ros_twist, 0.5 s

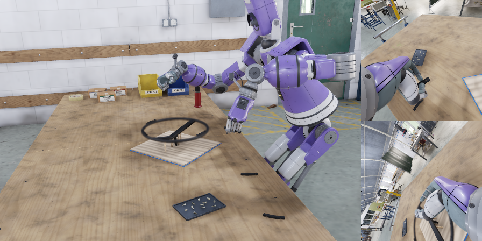R 592 -70 260, -5 100 -8, 94 2 -34, 15, tips 15 25 124, 16 67 125, 7 43 72, -10 40 64. L 409 432 184, 12 -35 -93, -54 -81 24, 1, tips 18 -34 106, 19 -56 108, 7 -44 66, -10 -42 59. Base. Camera 745 1621 646, -12 -94 -32, -99 14 -4

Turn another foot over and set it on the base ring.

right_twist: {linear: {x: 0.009, y: 0.052, z: -0.003}, angular: {x: 0.10, y: 0.06, z: -0.05}}
right_gripper: {position: 0.017}
right_thumb: {thumb_x: 0.000, thumb_y: 0.000, thumb_z: 0.000}
right_index: {index_x: 0.000, index_y: 0.000, index_z: 0.000}
right_middle: {middle_x: 0.000, middle_y: 0.000, middle_z: 0.003}
right_ring: {ring_x: 0.000, ring_y: 0.000, ring_z: 0.000}
left_twist: {linear: {x: 0.086, y: -0.187, z: 0.094}, angular: {x: -0.49, y: -0.21, z: -0.19}}
left_gripper: {position: 0.000}
left_thumb: {thumb_x: 0.000, thumb_y: 0.000, thumb_z: 0.000}
left_index: {index_x: 0.000, index_y: 0.000, index_z: 0.000}
left_middle: {middle_x: 0.000, middle_y: 0.000, middle_z: 0.000}
left_ring: {ring_x: 0.000, ring_y: 0.000, ring_z: 0.000}
cmd_vel: {linear: {x: 0.000, y: 0.000}, angular: {z: 0.000}}
